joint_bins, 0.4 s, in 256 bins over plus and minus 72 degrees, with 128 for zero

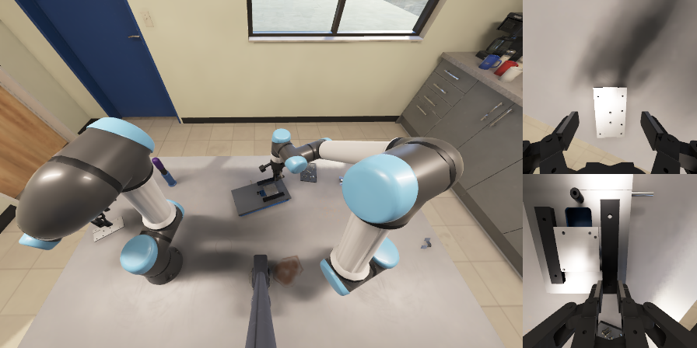R joints 24 14 115 129 90 94, 473 -90 852, 0 1 -100, 94 33 0, 20. L joints -79 -10 141 130 90 -136, 252 709 848, -1 -1 -100, -83 -55 1, 84. Camera -86 -1 1616, 60 -1 -80, -1 -100 0

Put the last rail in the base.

129 132 129 132 130 129 0 128 128 128 128 128 128 251
